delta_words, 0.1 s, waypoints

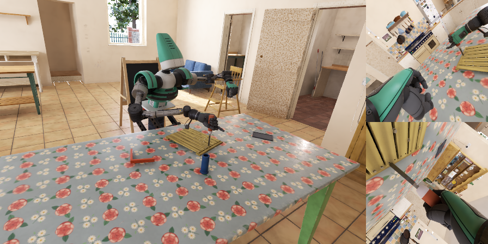R 228 495 1128, 45 11 -89, 87 18 47, 0, tips 33 78 94, 29 110 121, 5 34 71, -9 30 66, -21 28 66. L 388 416 1537, 6 97 -25, -21 26 94, 3, tips 18 -34 107, 18 -60 108, 6 -43 74, -10 -40 66, -21 -39 59. Base. Camera 1424, 2 38 92, 100 -6 0

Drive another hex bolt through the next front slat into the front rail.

R down 9 tipaway 0t500502499i499499501m499510483r499514488l498512482 L near 1 tipaway 1 close 1t500500500i500501500m500500500r500500500l500500500 B500500501
